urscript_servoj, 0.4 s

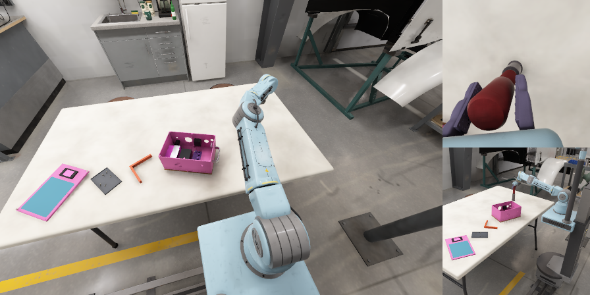R joints 3 81 -69 46 67 75 112, 793 -270 941, 43 -4 -90, -7 -100 1, 48. Torso joints 585. Base. Camera 13 166 1566, 61 -16 -78, -25 -97 0
servoj([0.0510, 1.4126, -1.2090, 0.8067, 1.1633, 1.3015, 1.9471])
rq_move(86)
set_torso([0.585])
set_base([0.000, 0.000, 0.0000])

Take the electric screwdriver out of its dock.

servoj([0.0561, 1.4116, -1.2037, 0.8042, 1.1658, 1.3050, 1.9438])
rq_move(227)
